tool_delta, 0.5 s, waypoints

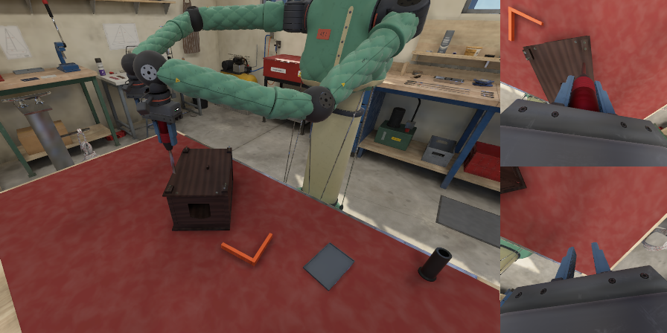R -491 392 1028, 0 100 0, -100 0 -8, 30. L -256 331 633, 0 100 1, -94 -1 35, 36. Base. Camera 1434, 1 56 83, 100 -1 0

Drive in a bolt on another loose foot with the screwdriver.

R500500501500500500500 L365563502500500500464
